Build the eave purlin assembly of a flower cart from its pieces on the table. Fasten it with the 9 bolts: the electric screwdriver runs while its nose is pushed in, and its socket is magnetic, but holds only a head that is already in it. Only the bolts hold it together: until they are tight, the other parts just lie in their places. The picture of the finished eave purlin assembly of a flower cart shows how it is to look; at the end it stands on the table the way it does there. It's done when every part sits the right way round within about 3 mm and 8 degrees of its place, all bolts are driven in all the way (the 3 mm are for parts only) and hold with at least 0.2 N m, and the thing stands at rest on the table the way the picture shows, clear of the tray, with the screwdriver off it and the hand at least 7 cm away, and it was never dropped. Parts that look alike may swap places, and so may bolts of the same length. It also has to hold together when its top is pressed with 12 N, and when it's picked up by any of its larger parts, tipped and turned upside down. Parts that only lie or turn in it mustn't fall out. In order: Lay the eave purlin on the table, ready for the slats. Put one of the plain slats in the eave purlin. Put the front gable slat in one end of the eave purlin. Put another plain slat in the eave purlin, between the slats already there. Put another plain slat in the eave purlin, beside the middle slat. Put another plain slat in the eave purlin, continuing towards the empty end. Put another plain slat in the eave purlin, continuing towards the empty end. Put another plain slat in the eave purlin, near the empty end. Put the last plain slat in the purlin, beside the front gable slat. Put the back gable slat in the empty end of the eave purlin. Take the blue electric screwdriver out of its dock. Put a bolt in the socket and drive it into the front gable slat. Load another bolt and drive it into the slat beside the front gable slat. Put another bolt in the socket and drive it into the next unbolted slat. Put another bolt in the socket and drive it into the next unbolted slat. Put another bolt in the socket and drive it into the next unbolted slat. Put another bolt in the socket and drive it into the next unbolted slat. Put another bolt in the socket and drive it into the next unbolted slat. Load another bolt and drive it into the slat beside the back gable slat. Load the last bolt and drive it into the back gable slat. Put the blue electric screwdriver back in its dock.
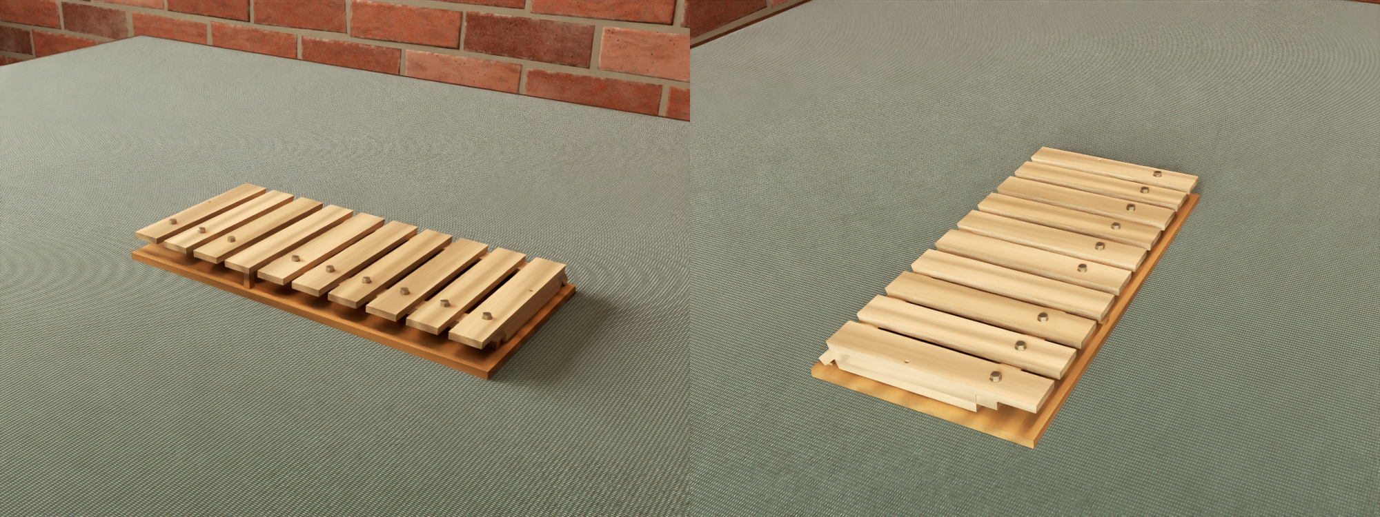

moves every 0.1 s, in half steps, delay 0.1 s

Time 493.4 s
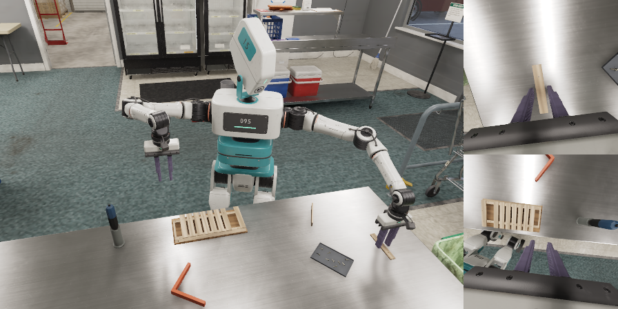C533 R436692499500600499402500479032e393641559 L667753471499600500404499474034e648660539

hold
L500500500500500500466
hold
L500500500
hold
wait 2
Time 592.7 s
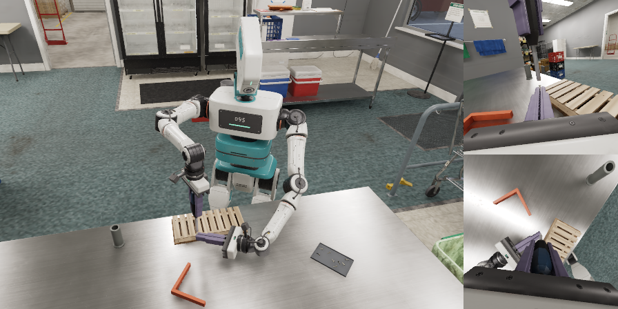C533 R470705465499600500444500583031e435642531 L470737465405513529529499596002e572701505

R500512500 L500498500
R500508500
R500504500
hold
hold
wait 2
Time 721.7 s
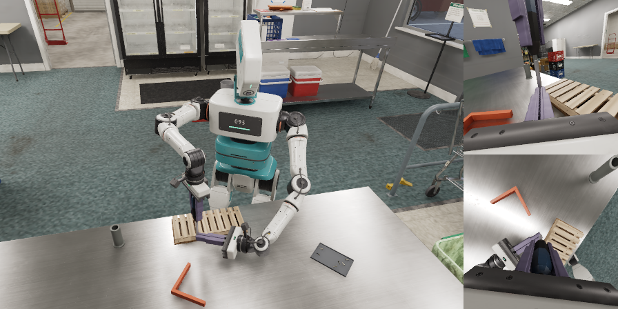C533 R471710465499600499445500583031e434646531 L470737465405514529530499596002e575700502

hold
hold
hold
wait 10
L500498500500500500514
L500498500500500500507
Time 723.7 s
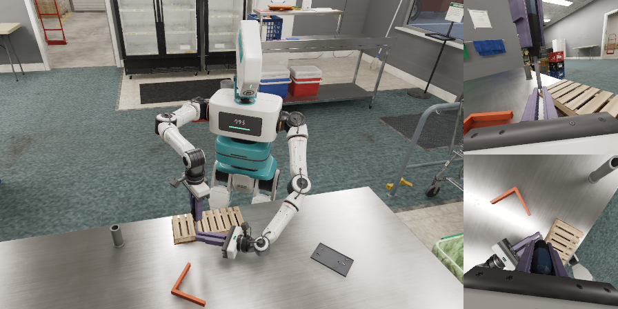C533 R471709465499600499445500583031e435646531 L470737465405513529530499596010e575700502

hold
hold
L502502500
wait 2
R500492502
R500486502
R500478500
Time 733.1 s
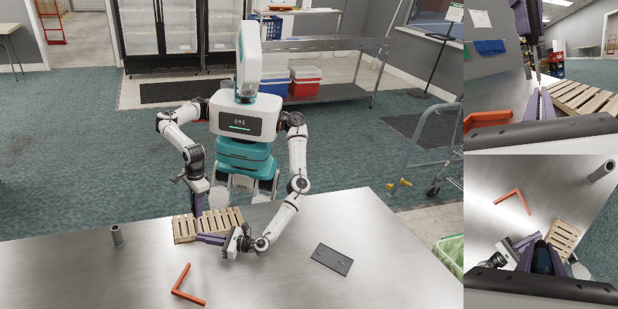C533 R471705465500600499445500583031e435644532 L470737465405513529529499596006e575700502

hold
hold
hold
hold
hold
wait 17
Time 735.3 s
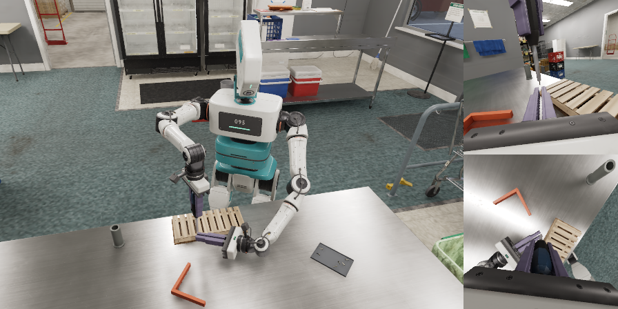C533 R471705465500600499445500583031e435644532 L470737465405513529529499596006e575700502

hold
hold
hold
hold
hold
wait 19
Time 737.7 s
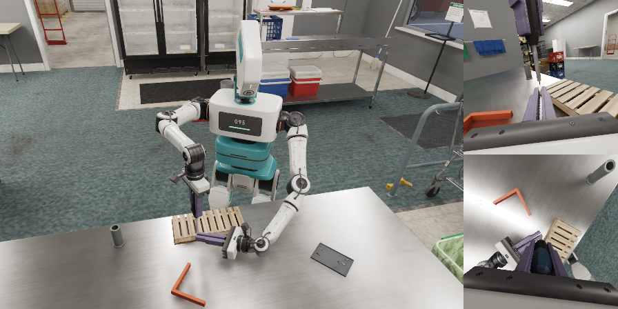C533 R471705465500600499445500583031e435644532 L470737465405513529529499596006e575700502

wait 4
L502500500
R505496509 L508500499
R512492520 L515500496
R522490535 L523494493
R530492552 L533488492
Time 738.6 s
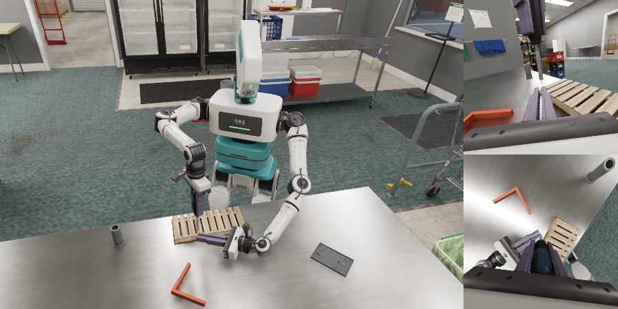C533 R472704467499600499445500583031e434644532 L472737464405513529529499596006e576700502

R540496569 L546482489499500496500
R546498582 L558478491499500490500
R552504589 L569476492498500484500
R551512593 L579478496497500477500
R549520591 L591484495497500473500
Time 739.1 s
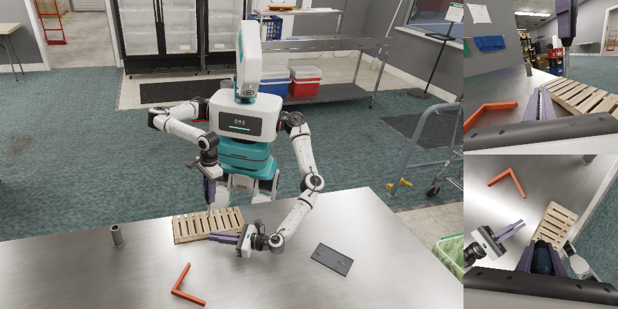C533 R483704486499600498445501583031e426641536 L485733462406520529529498596006e591695501

R548526584 L599490496497498471500
R542532572 L603496497498498469500
R533534558 L605500495496500469503e563442510
R521532539 L606506493496500469500
R511530522 L606508491496498469505
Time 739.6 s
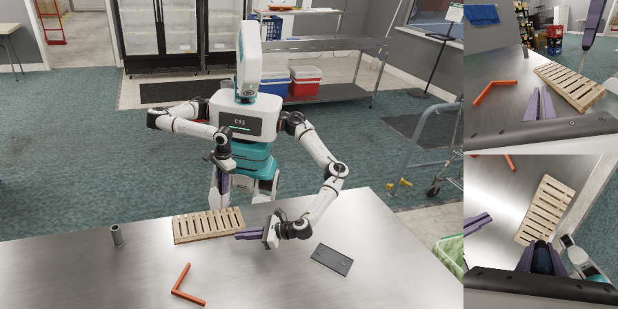C533 R495712508500600499445501583031e425643537 L513730460415546526526494596006e613680503

R507524509 L606508491496498469500
R504518502 L608508493496498469500
R500512500 L608508493496498469500
R500506500 L608510491496498469500
R500502500 L608510491496496469500e528468520
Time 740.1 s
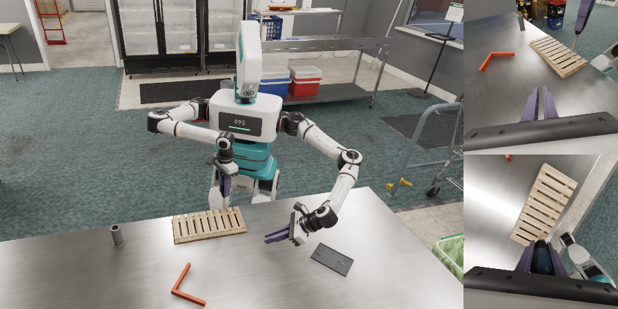C533 R497718511500600500445500583031e426646536 L542732458431570521521491597011e625670509

L608508493496496469504
L608508493494498469500
L608508491494496469500
L608508491494496469500
L610508491494496469504
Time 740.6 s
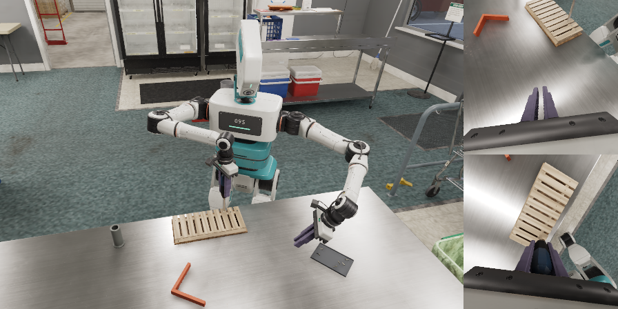C533 R497719511500600500445500583031e426646535 L572734455453587514514492599011e633664515

L610512491494494469497
L610516491494494469500
L608518491494496469500
L606520491494496469507
L597524494493496471500
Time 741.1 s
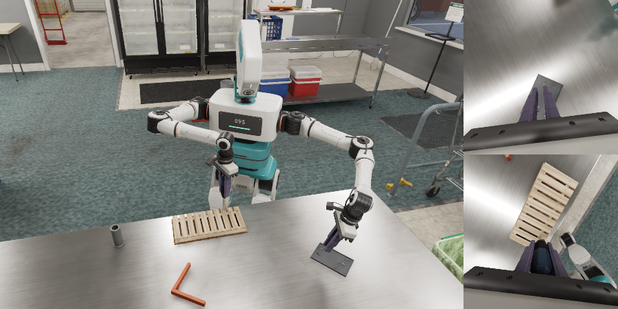C533 R497719511500600500445500583031e426645535 L602738453480598507507494600012e638662521

L585526494493496475500
L565528496494496481500
L543526497496498487500e502496502
L522522499
L508520499498500498500
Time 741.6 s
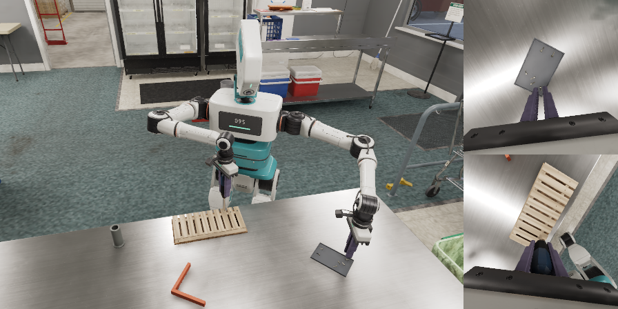C533 R497719510500600500445500583031e426645535 L623745452499600502503498600012e640662523

L500516500
L500508500
L500504500
hold
hold
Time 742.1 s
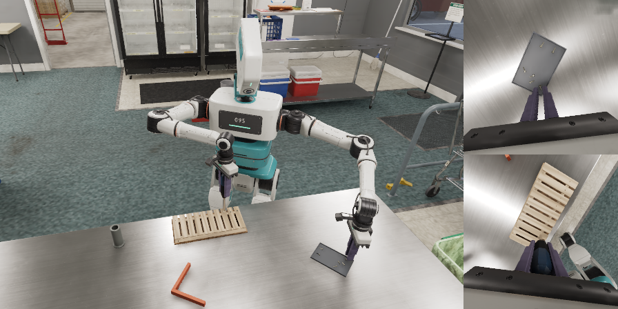C533 R497719511500600500445500583031e426645535 L624748452500600501503499600012e640662523

hold
hold
hold
hold
hold
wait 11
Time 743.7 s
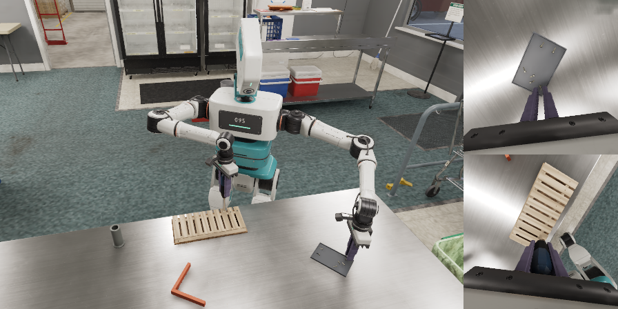C533 R497719511500600500445500583031e426645535 L624748452500600501503499600012e640662523

hold
hold
hold
hold
hold
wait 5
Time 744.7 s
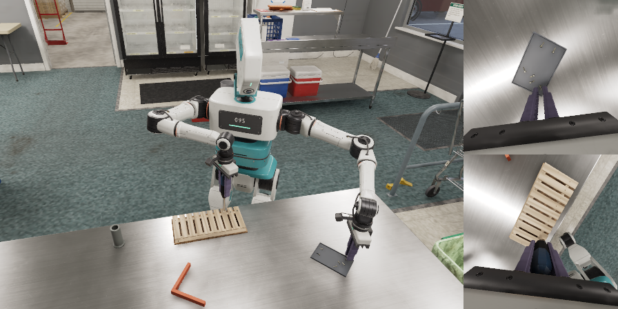C533 R497719511500600500445500583031e426645535 L624748452500600501503499600012e640662523

hold
hold
hold
hold
hold
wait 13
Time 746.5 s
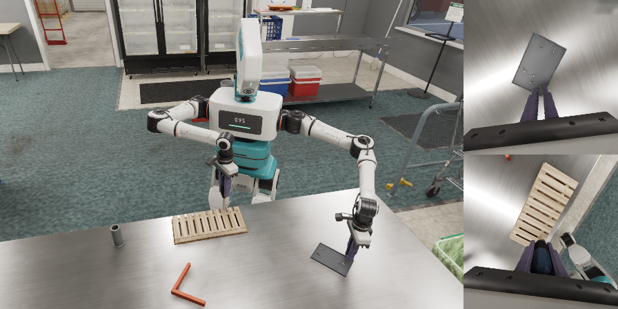C533 R497719511500600500445500583031e426645535 L624748452500600501503499600012e640662523

hold
hold
hold
hold
hold
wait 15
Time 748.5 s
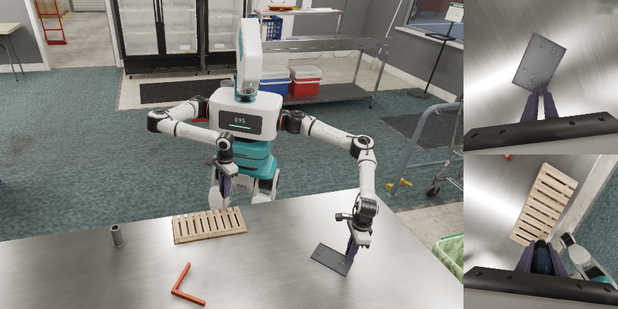C533 R497719511500600500445500583031e426645535 L624748452500600501503499600012e640662523

hold
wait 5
L500504500
L500508500
R500500500 L500512500
R500502502 L500516500500502498500
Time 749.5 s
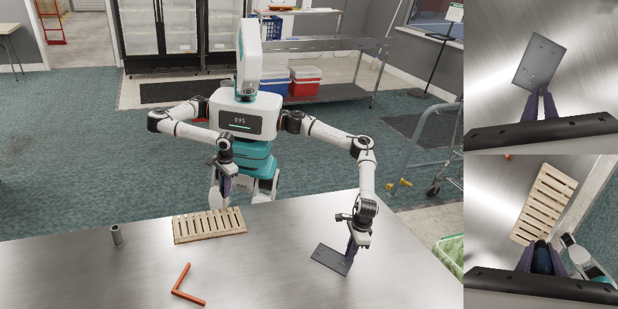C533 R497719511500600500445500583031e426645535 L624749452500600501503499600012e639662523

R500502502 L500516500
R500502500 L500512500500500500488
R500502500
R500504500
L500504498
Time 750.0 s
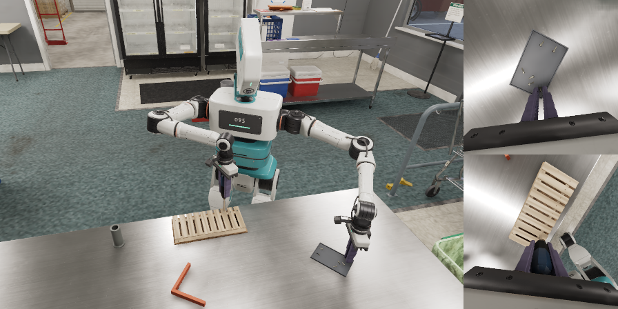C533 R497720511500600500445500583031e426645535 L624752452501600501504499600006e639663522

R500504498
hold
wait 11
R500502500
R500500498
R500498498
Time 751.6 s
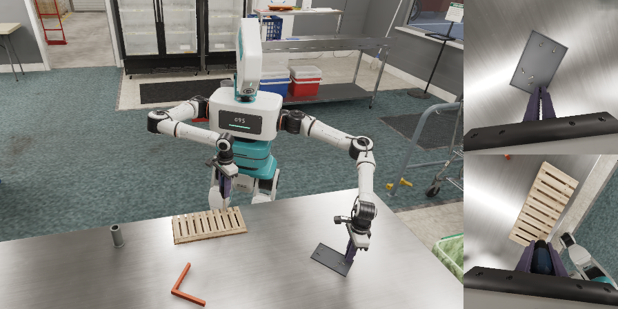C533 R497720511500600500445500583031e426645535 L624752452501600501504499600006e639663522

hold
R500498498
hold
hold
R500500498
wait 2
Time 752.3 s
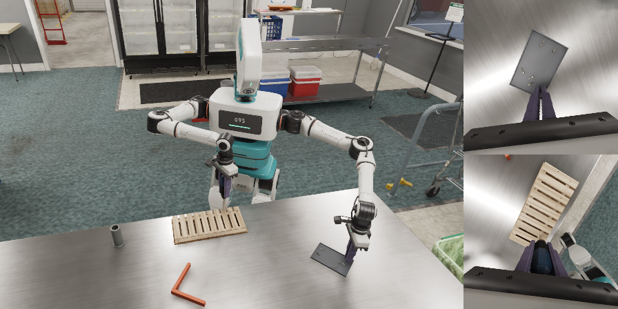C533 R497720510500600500445500583031e426645535 L624752452501600501504499600006e639663522

R502500500
R502502500
hold
R500500500
hold
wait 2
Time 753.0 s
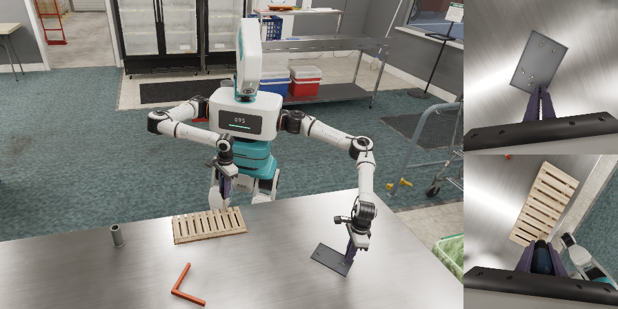C533 R497721510500600500445500583031e426646535 L624752452501600501504499600006e639663522

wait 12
R500500500 L500502500
R500502500 L498498500
R500506500 L494494501
R500508500 L488488503
R500508500 L479488506
R500512500 L471492509
